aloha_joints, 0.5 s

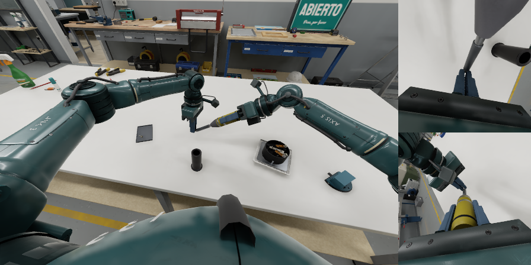R joints 67 34 -68 88 -77 55 -5, 527 -9 178, 9 79 -61, 75 -46 -48, 37. L joints 83 21 -91 66 90 -89 -56, 544 122 93, -12 0 -99, -97 20 12, 4. Torso joints 352. Base. Camera 109 15 522, 69 13 -71, 18 -98 0
[1.451, 0.360, -1.590, 1.147, 1.574, -1.555, -0.985, 0.03, 1.172, 0.594, -1.184, 1.544, -1.338, 0.968, -0.088, 0.33, 0.352, 0.000, 0.000, 0.000]

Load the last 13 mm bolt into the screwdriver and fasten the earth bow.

[1.447, 0.355, -1.588, 1.138, 1.572, -1.554, -0.988, 0.00, 1.144, 0.584, -1.142, 1.544, -1.373, 0.996, -0.658, 0.00, 0.353, 0.000, 0.000, 0.000]
